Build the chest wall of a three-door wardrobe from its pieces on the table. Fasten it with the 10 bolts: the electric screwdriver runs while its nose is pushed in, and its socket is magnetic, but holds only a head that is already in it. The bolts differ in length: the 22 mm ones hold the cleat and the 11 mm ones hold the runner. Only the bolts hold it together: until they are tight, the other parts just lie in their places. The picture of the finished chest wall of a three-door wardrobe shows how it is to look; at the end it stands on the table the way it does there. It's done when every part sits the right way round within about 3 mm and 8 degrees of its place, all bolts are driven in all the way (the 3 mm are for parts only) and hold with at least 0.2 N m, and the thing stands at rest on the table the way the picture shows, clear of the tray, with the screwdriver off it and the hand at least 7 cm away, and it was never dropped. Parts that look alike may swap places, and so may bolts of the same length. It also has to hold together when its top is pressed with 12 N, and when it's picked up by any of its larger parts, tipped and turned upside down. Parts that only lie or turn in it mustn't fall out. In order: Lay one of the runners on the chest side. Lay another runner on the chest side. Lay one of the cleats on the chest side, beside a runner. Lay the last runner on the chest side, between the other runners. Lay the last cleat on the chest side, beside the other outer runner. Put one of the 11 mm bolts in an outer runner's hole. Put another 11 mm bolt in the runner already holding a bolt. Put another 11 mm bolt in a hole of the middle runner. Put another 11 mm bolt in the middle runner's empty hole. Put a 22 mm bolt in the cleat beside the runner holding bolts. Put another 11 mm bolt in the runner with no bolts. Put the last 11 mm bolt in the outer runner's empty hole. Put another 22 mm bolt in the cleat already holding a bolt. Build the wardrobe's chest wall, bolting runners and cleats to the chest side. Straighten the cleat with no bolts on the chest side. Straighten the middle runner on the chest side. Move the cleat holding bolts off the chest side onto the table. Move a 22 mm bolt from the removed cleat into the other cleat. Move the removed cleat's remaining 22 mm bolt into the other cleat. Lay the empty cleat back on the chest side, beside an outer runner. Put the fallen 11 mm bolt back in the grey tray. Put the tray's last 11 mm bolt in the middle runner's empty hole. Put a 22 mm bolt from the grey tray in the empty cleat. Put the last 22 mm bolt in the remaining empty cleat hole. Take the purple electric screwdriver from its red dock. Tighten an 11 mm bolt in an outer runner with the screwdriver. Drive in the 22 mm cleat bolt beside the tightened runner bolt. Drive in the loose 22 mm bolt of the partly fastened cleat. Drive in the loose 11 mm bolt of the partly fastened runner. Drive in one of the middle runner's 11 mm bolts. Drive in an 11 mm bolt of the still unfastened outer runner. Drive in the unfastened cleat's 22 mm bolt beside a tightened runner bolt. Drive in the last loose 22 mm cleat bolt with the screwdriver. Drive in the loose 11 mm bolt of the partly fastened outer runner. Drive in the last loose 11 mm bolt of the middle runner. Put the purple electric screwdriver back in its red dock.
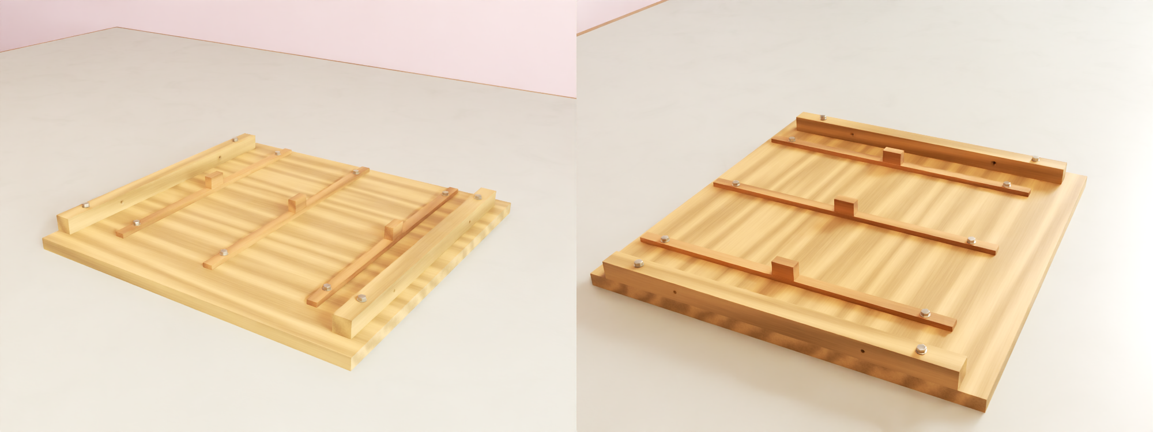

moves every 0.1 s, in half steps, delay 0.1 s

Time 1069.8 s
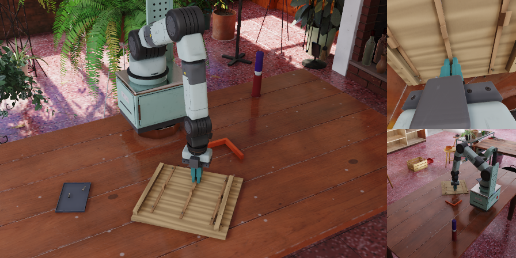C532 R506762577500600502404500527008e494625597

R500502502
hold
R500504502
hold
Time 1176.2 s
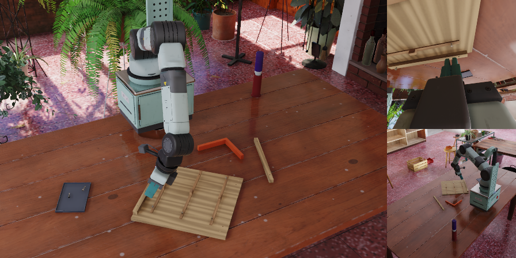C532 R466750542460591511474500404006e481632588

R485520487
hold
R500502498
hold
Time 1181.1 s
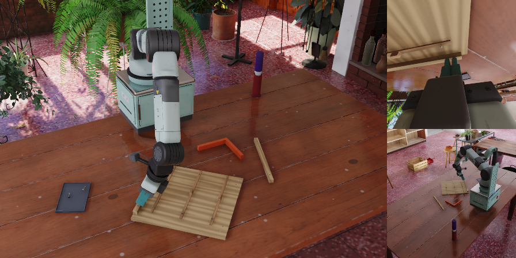C532 R460754540460591511473500404006e478638584

hold
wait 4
R500500498500502498500
R500500498498506494500
R500500498497506492500
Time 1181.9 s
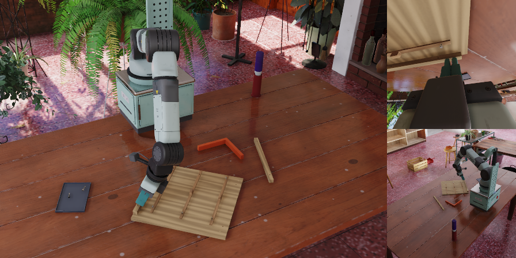C532 R460754539461591511472500404006e477638584

hold
R500500500500502498500
R500500500
hold
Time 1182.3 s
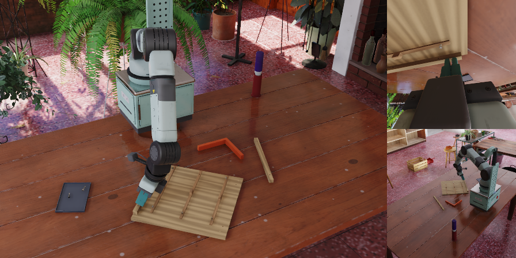C532 R460754539464593511469500405006e475637584

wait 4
R500502500
R500504500
R500504500
R500504500
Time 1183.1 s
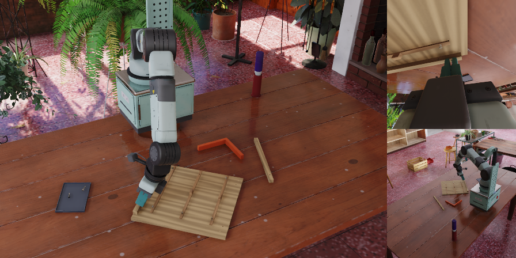C532 R460755539464593511469500405006e475637584

R500504500
R500506500
hold
R500504500
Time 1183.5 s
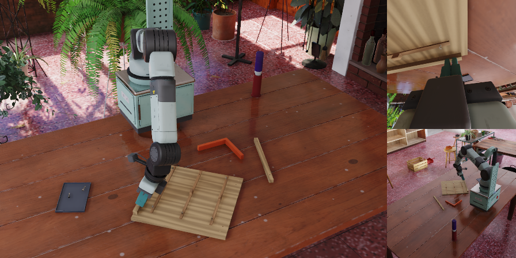C532 R460755539464592511469500405006e475638584

hold
hold
hold
hold
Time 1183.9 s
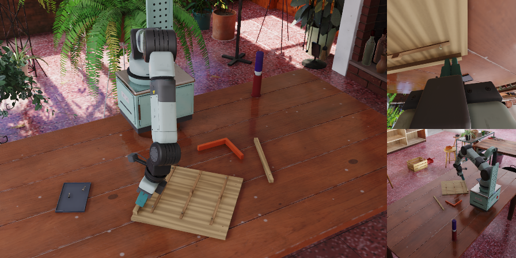C532 R460755539464593511469500405006e475638584

hold
hold
hold
hold
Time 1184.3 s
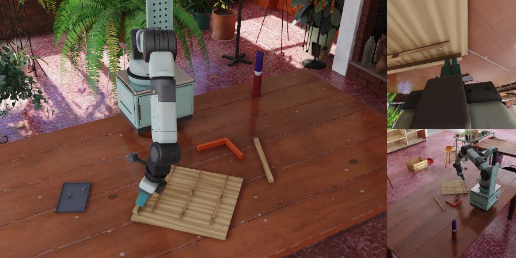C532 R460755539464593511469500405006e475638584

hold
hold
hold
hold
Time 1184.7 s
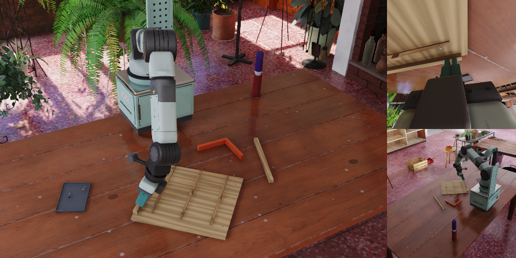C532 R460755539464593511469500405006e475638584

hold
hold
hold
hold
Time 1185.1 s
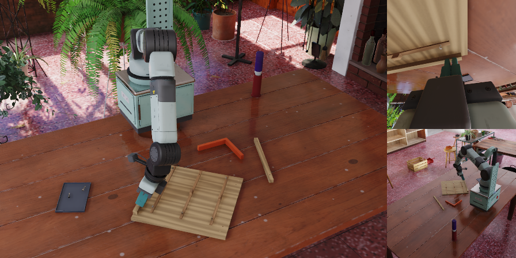C532 R460755539464593511469500405006e475638584

hold
hold
hold
hold
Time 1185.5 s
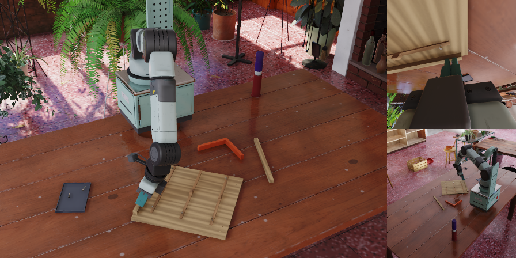C532 R460755539464593511469500405006e475638584

R500502500
R500500500
R502500500500498502500
R502500502502494506500
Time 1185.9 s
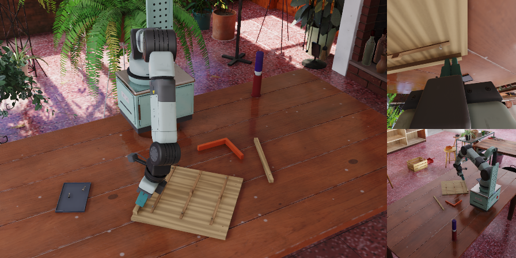C532 R460755539464593511470500405006e475638584

R500500502502492506500
R498500500500496504500
R500500500
hold
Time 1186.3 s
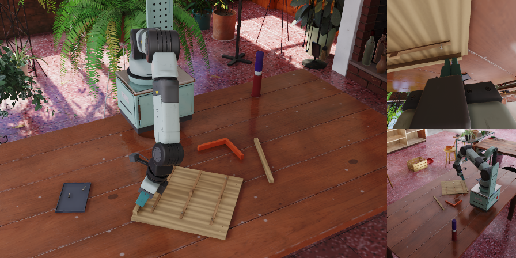C532 R460755539460591511473499404006e477638584

hold
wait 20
R498498500500502496500
R498496500500502494500
hold
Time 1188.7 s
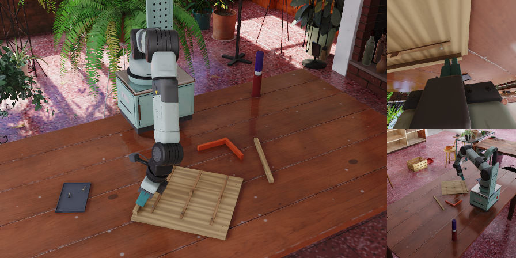C532 R460755540462592511472500404006e477638584

hold
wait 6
R500500500500496502500
R500500500500494504500
R500500500500494504500
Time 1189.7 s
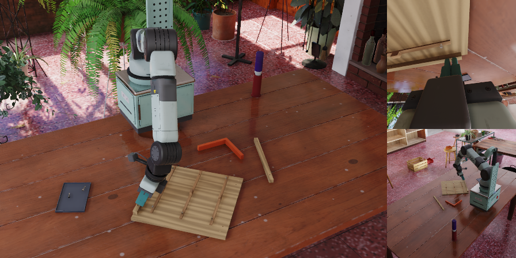C532 R460755539462592510473500404006e476637584

hold
hold
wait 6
R500502500
R500504500
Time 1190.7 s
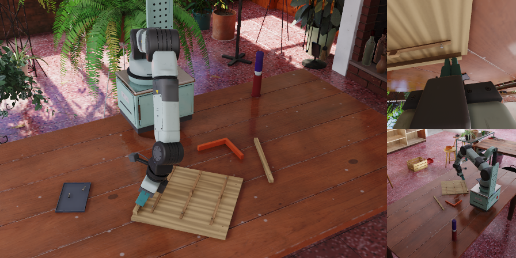C532 R460755539460591510476500403006e477637585

R500506500
hold
R500504500
hold
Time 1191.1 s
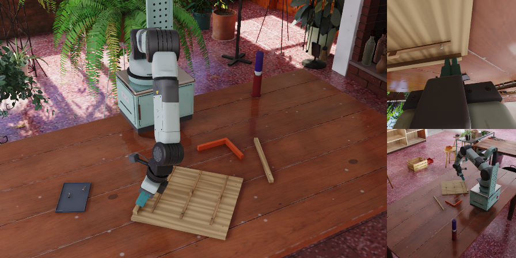C532 R460755539460591510476500403006e477638584

R500506500500500500500
R500504500
hold
hold
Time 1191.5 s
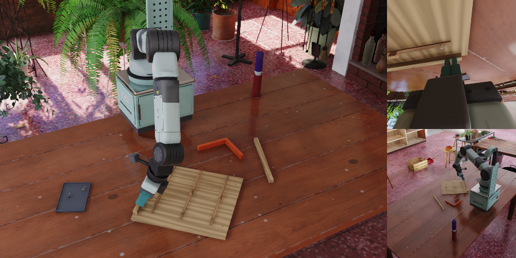C532 R460755539460591510475500403006e478638584

hold
hold
hold
hold
